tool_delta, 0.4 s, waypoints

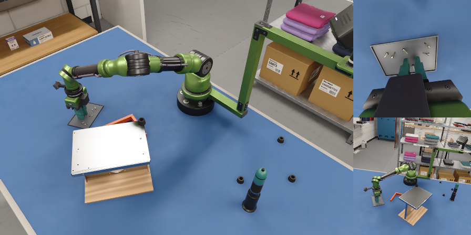R -396 898 871, 0 100 0, -25 0 -97, 17. Camera 913, 0 72 69, 100 -1 0

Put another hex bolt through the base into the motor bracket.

R500500499500500500483
